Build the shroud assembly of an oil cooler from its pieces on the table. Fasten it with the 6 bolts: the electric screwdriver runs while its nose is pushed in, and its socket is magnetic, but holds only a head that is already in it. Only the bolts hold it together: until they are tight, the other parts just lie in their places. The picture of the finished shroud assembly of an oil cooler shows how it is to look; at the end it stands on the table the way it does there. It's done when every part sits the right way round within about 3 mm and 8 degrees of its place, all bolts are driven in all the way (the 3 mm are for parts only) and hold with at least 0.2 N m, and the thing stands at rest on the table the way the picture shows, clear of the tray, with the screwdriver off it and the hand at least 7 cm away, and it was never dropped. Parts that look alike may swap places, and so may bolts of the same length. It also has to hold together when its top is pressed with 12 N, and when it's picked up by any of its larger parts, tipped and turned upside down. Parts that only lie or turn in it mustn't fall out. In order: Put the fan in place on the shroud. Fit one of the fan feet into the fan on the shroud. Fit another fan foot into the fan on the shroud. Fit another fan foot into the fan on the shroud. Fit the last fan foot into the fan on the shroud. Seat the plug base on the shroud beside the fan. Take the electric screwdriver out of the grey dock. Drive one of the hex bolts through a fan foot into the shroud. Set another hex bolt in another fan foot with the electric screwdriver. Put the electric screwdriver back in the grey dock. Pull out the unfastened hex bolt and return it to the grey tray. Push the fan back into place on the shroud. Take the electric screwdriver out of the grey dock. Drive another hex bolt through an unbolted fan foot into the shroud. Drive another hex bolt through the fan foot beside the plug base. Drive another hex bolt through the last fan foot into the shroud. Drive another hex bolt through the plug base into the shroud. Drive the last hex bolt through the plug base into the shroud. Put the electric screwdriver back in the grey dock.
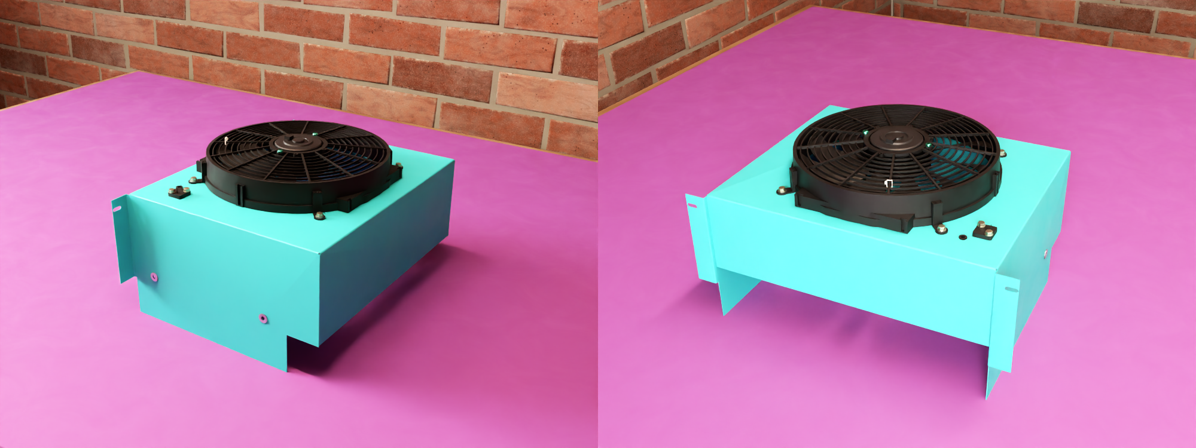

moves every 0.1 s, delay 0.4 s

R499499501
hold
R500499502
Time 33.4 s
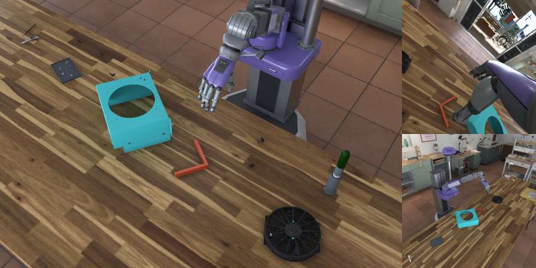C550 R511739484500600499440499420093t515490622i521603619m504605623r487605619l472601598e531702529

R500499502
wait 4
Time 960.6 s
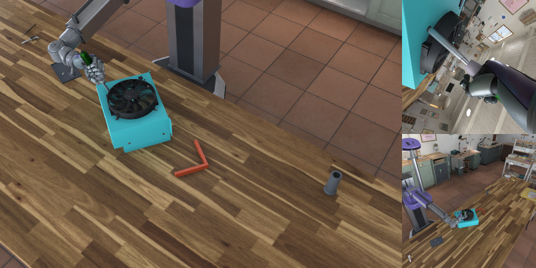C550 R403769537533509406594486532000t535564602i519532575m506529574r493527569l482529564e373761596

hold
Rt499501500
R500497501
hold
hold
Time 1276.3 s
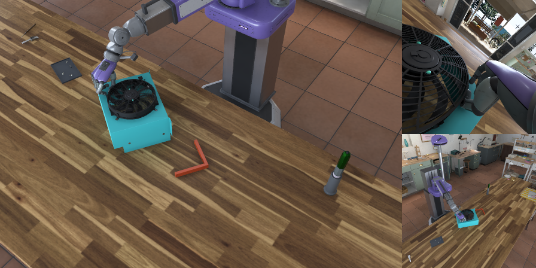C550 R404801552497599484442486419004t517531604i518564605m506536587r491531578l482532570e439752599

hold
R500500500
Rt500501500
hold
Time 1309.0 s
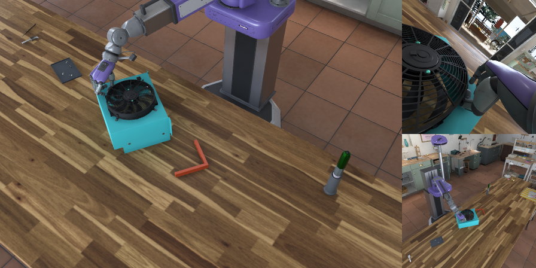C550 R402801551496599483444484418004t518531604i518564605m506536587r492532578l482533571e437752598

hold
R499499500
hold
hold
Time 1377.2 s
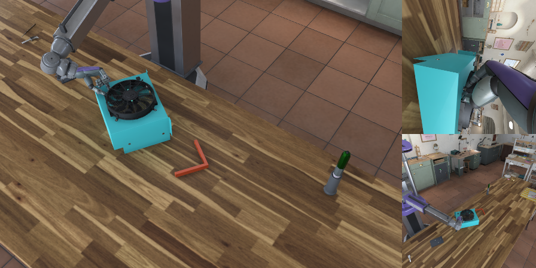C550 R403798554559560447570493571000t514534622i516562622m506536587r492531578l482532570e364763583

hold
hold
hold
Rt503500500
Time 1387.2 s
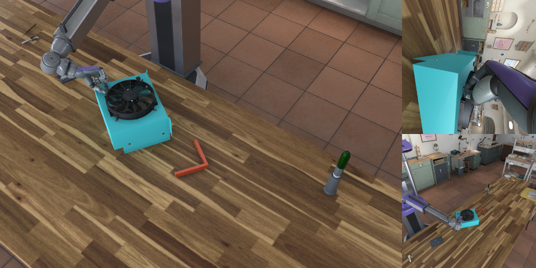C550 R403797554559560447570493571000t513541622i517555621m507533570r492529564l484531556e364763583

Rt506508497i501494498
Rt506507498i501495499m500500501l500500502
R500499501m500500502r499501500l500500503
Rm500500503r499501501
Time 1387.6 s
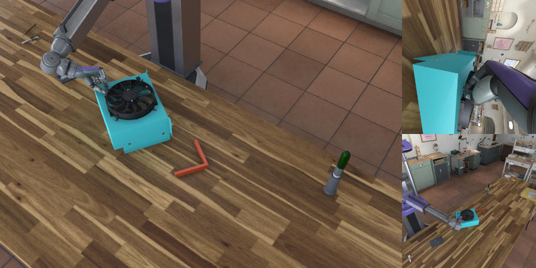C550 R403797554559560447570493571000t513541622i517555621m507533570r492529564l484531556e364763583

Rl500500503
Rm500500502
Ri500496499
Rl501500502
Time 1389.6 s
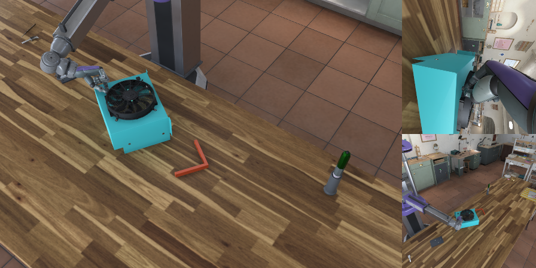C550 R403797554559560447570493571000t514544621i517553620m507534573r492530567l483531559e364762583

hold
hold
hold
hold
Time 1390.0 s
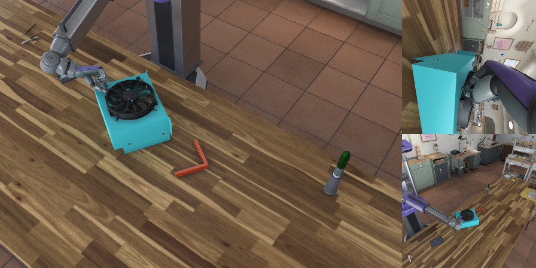C550 R403797554559560447570493571000t514545621i517553620m507534573r492530567l483531559e364762583

hold
hold
hold
hold
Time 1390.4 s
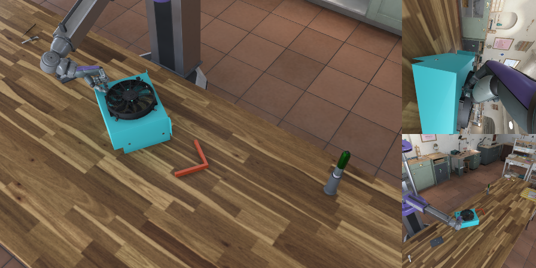C550 R403797554559560447570493571000t514545621i517553620m507534573r492530567l483531559e364762583

hold
hold
hold
hold
hold
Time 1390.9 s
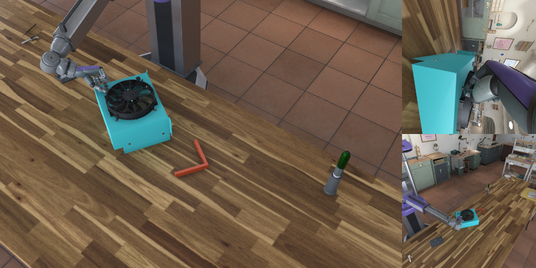C550 R403797554559560447570493571000t514545621i517553620m507534573r492530567l483531559e364762583

hold
hold
hold
hold
hold
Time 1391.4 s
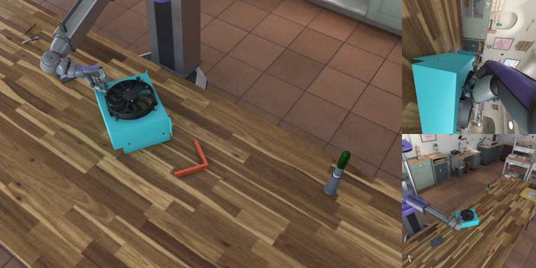C550 R403797554559560447570493571000t514545621i517553620m507534573r492530567l483531559e364762583

hold
hold
hold
hold
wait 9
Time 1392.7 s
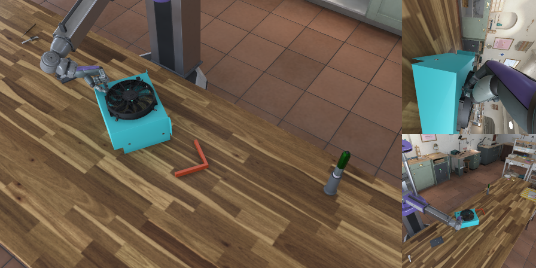C550 R403797554559560447570493571000t514545621i517553620m507534573r492530567l483531559e364762583

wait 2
R500499500t501503498i500498499m500500504r500500502l500500502
R500498500t501497500i499502501m500501506r500501507l500501508
Rt501490501i499507502m500502511l500501506
R500498501t501487501i499510502m500501508r499502505
Rt500489500m500502505r499501503l500500502
Rt500494500i499504501m500501505r500501503l500500502
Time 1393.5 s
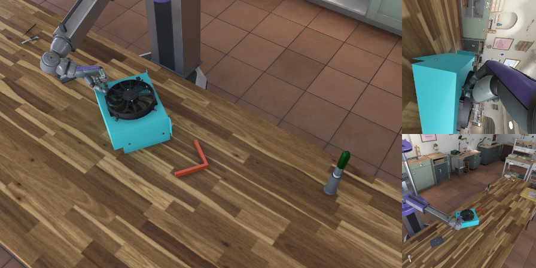C550 R403796554559560447570493571000t514544621i517554620m507534574r492530570l483531562e364762583

Rt500498500r500500502l500501502
Rr500500502l500501504
Rr500500501
hold
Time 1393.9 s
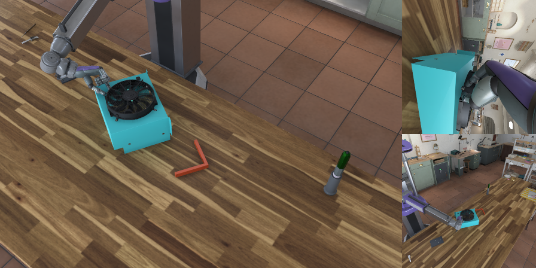C550 R403796553559560447570493571004t515531622i516564622m507536584r491531576l483531567e364762583

hold
hold
hold
hold
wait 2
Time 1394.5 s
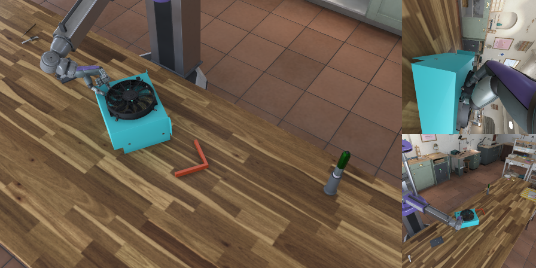C550 R403796553559560447570493571005t515530622i515564622m507536587r491532579l482532570e364762583

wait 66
R499496502t500497500i500503500
R498492503t500495500i500506501
R496488504t500495500
R494486506
R492485508
R490482510
R489480510
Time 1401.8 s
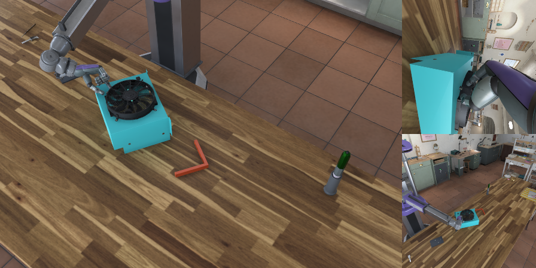C550 R402794554559560447570493571011t515526622i515569623m507536587r491532579l482532570e363759583

R489482508
R492487506
R496493504
hold
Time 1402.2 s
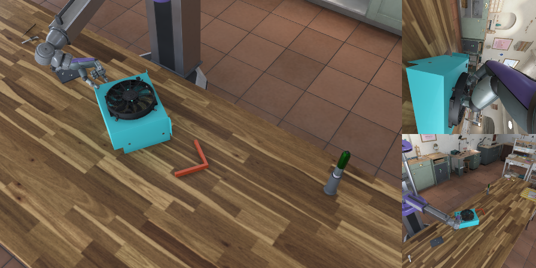C550 R398787557559560446570494571013t515525622i515570623m507536587r491532579l482532570e360753587

hold
hold
hold
Ri499501500
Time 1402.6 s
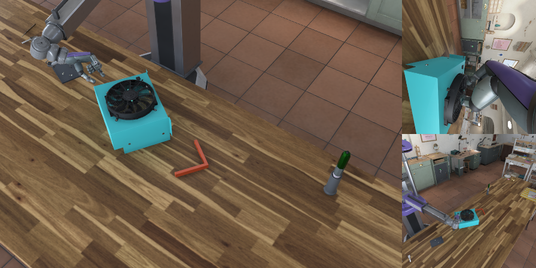C550 R396784559559560447570493571013t515525622i515570623m507536587r491532579l482532570e358751588

Rt500494501i499508500
Rt500482502i500520499
Rt500472501i500528497
Rt500472499i501525495
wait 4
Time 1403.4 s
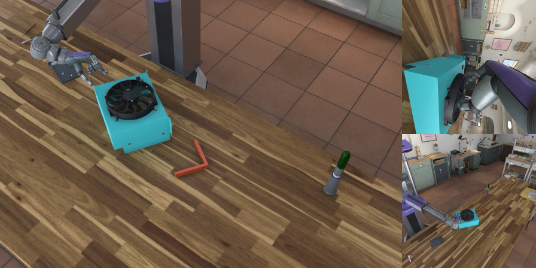C550 R396784559559560447570493571047t515503624i515594621m507536587r491532579l482532570e358751588

hold
hold
hold
hold
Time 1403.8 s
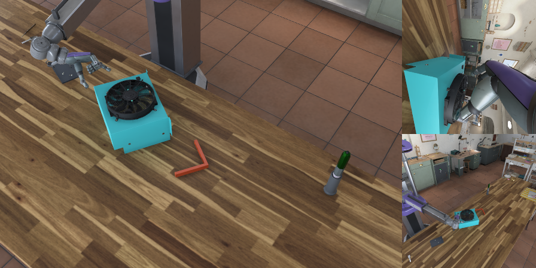C550 R396784559559560447570493571065t515490622i516604618m507536587r491532579l482532570e358751588

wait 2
R500499502500501499500t500501500i500499501
R500499502500504498500t501505500i500496502
R501499501500508496500t501508500i500493502
R502499501500513494500t500510500i499491503
R503500501500517492500t500509499i500490502
R503500502500517491500t500510494i500492498
R503499501500518490500t500511487i500491492
R502499501500518490500t500509487i500491487
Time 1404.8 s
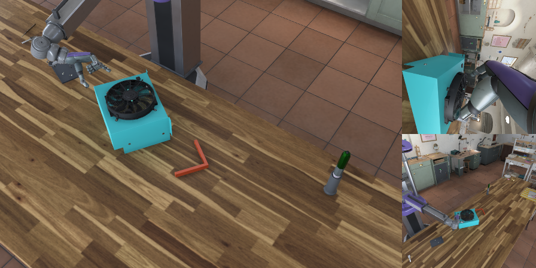C550 R396784558557558442576490565055t516497622i516598620m507536587r491532579l482532570e358753592

R502500502501518491500t501509490i501491486
R502500502501518491500t501509494i501491491
R503500501500517490500t501510496i501490496
R503500501500517490500t501510497i501490499
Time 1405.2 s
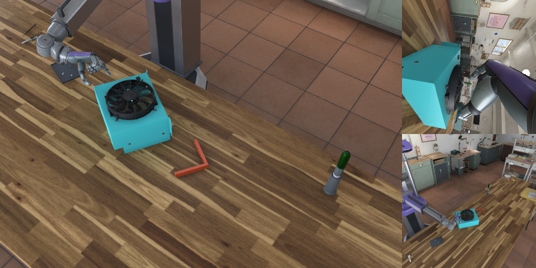C550 R398784558548552429587479544035t516511613i515586617m507536587r491532579l482532570e361758603

R503499500501517490500t501511498i501490499
R503499501501518490500i501495500
R503500501501518490500t500501500i501495500
R503500501501517491500
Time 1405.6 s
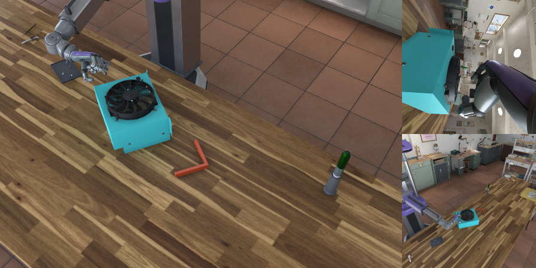C550 R398784557536547419592466521018t517522605i517573605m507536587r491532579l482532570e366763614

R503500500501517490500t500499500
R503499500501517490500t500502500
R503499501502517490500t500501499i500498498m500500499r500499499
R503500501503517490500t500503498i500495497m500499497r500499496l500500498
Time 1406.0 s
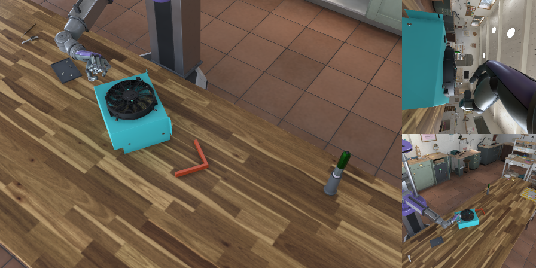C550 R399785556521545413588452497006t518530604i518565605m507536587r491532579l482532570e374767623

R503500501503517490500t500501500i500501500m500501500r500500499l500500501
R503499501503517490500m500501501
R503499500503517490500r500500501
R502499500503516490500l500501501
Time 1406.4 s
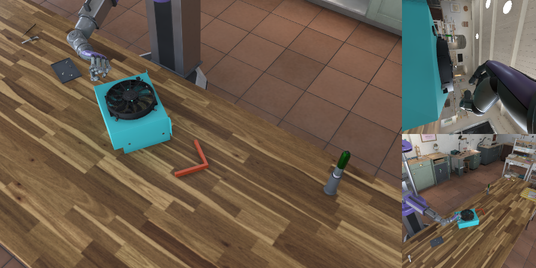C550 R399785556506546411576441475004t517530603i518563604m507536586r491531578l482532570e383770630

R501498500503516490500
R501498500504516489500
R501498499506516489500
R502500499508515490500
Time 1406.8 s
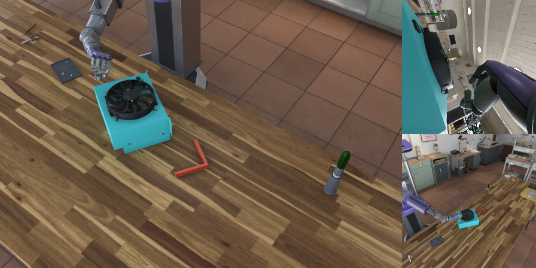C550 R400785555492550414558432455004t517532604i518564605m507537586r491531578l482532570e393770634

R503501500510514491500
R502500500511514492500
R502498499512514492500
R501498499511514493500
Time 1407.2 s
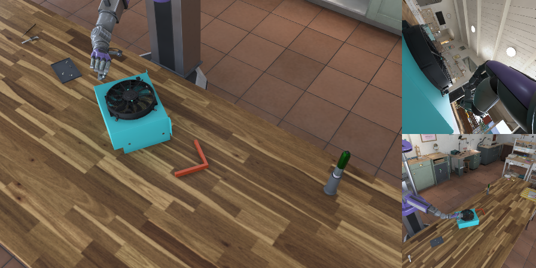C550 R400786555482559421535429439004t517531604i518564605m507537586r491531579l482532570e403767635

R499498499511515493500
R499500499511515492500
R499500499510515492500
R499502499510514491500
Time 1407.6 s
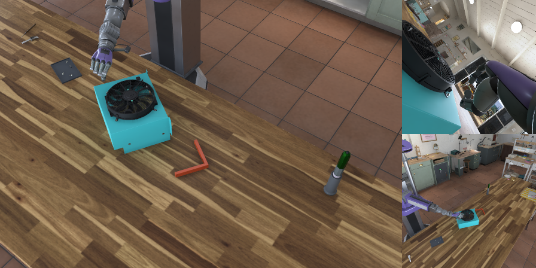C550 R401787555476573436512437423004t517531604i518564605m507537586r491531579l482532570e411760632

R498502499510513490500
R499503499511511489500
R499503500511510487500
R499504500511509486500
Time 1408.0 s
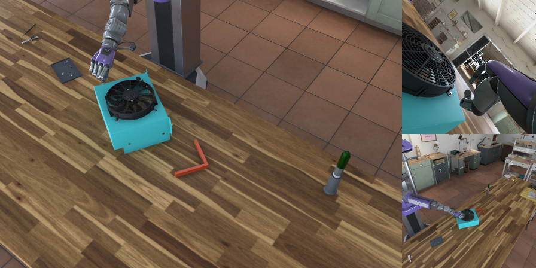C550 R400788555473585454488449415004t517531604i518564605m507537586r491531579l482532570e416754626

R499504499511508486500
R500506499511508486500
R499506499511507486500
R498505499510506488500
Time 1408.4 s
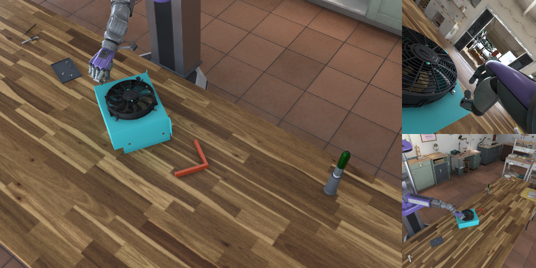C550 R400791555484594471466467412004t517531604i518564605m507537586r491531579l482532570e416749619

R497505500508506492500
R497503501504504496500
hold
hold
